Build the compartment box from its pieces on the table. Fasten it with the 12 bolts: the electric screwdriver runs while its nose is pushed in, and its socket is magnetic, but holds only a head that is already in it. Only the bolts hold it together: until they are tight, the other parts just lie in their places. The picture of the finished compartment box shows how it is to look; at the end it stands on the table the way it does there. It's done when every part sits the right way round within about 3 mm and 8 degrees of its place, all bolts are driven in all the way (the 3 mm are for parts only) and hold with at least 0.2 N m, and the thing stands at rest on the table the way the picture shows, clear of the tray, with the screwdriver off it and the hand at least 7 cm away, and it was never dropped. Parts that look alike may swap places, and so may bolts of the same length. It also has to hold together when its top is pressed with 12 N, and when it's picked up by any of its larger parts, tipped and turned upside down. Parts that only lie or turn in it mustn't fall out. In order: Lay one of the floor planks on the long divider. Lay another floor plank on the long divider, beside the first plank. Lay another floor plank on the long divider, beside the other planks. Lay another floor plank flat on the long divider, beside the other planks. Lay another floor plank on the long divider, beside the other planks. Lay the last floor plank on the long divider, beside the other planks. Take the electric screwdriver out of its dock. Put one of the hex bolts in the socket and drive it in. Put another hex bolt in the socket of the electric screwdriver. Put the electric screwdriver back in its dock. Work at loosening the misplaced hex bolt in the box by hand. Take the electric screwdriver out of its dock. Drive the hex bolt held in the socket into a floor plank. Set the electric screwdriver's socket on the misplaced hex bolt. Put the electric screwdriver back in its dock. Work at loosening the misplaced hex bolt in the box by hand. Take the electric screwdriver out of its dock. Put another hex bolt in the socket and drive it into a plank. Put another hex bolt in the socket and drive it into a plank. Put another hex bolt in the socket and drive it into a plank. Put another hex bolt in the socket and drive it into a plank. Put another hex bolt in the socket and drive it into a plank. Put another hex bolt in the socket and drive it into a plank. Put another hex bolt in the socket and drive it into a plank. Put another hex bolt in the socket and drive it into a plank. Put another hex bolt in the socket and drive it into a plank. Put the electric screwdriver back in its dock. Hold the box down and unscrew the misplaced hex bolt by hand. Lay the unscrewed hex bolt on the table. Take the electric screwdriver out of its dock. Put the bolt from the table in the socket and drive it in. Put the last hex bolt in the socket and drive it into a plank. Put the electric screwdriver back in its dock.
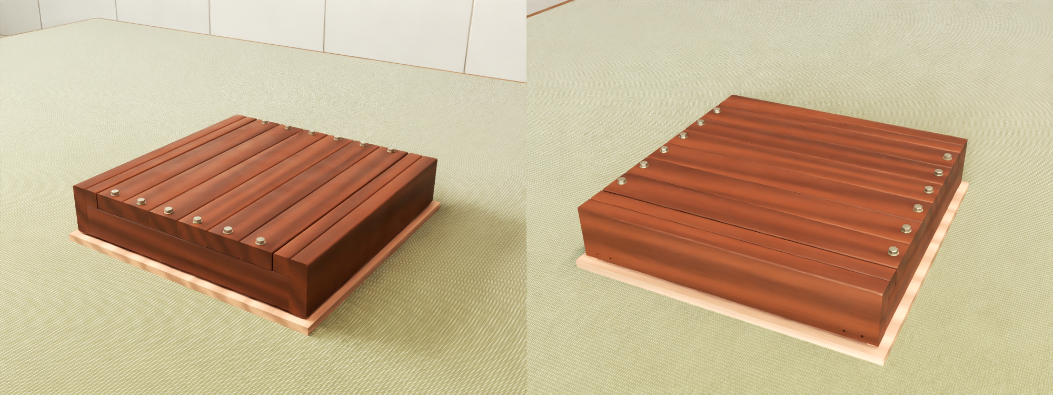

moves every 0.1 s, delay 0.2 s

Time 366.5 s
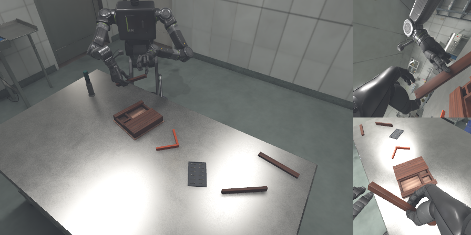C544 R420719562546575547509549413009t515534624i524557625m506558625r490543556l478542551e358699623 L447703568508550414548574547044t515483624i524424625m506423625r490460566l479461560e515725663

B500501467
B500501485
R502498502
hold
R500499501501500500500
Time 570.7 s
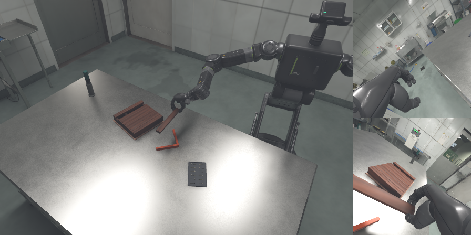C544 R496736517480598502419482556022t513525625i524561625m508562625r490543556l478542550e554693573 L710700416482595474555531577036t515479625i524428626m507428626r490460566l479461560e802681484

B521445456
B520449460
B517456466
B513467474
B508479483
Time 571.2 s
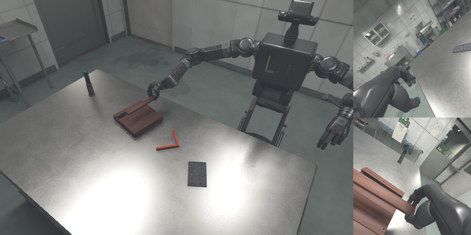C544 R459737549481598505429482568022t514524625i524561625m505561625r490543556l478542550e527693595 L654700416479595477567531568036t515479625i524428626m507428626r490460566l479461560e758681468

Rt504534488 B503492493
hold
hold
hold
hold
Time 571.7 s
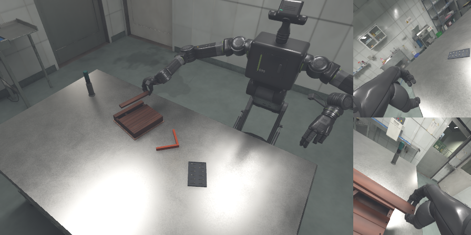C544 R452736558481598506432482571022t515524625i524561625m505561625r490543556l478542550e518693604 L642700417478595478570531565036t515479625i524428626m507428626r490460566l479461560e743681465

hold
hold
hold
Rt503534488
hold
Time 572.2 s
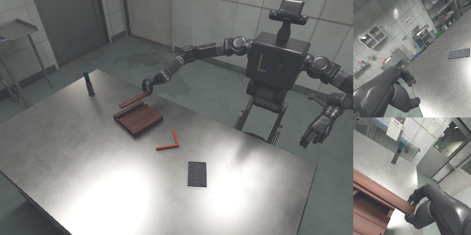C544 R451737558481598506431482571022t515524625i524561625m505561625r490543556l478542550e519693604 L641700417478595478570531565036t515479625i524428626m507428626r490460566l479461560e743681465

hold
hold
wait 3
R500500499499500501500
R499502497497499503500
R499507496496499504500
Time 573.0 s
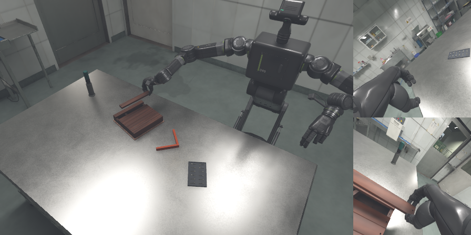C544 R452737558481598506432482571022t514524625i524561625m505561625r490543556l478542550e519693604 L641700417478595478570531565036t515479625i524428626m507428626r490460566l479461560e743681465

R498513498497499504500
R499518499
R500519500499500501500
R501517500
R501513500
